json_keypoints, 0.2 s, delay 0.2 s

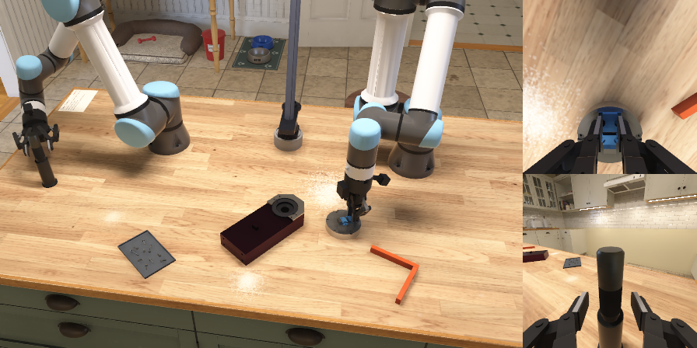R 316 -742 127, 85 50 -17, 51 -86 0, 58. L 374 230 51, 0 1 -100, 88 48 0, 20. Camera 1408 143 1025, -76 -13 -64, -16 99 -1
{"right": {"points": [214.3, -801.8, 147.6, 296.7, -708.3, 127.1, 336.1, -775.7, 127.0]}, "left": {"points": [374.4, 229.6, 170.9, 391.2, 239.9, 50.9, 356.6, 220.9, 50.9]}}

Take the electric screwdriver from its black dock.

{"right": {"points": [225.7, -793.5, 144.6, 308.3, -700.3, 123.9, 347.5, -767.9, 123.9]}, "left": {"points": [374.3, 230.0, 170.9, 388.6, 238.8, 50.9, 359.1, 222.6, 51.0]}}
